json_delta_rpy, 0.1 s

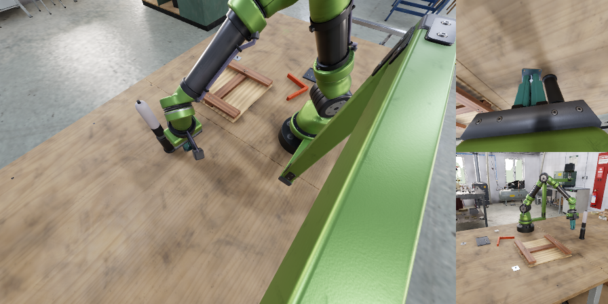R 299 318 77, 25 -5 -97, 17 99 0, 7. Camera 19 449 527, 29 -37 -88, -79 -61 0

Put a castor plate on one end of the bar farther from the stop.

{"arm": {"position": {"x": -6.1, "y": -14.2, "z": 2.5}, "rotation": {"roll": 0.0, "pitch": 0.1, "yaw": 0.4}, "grip": 0.00}}
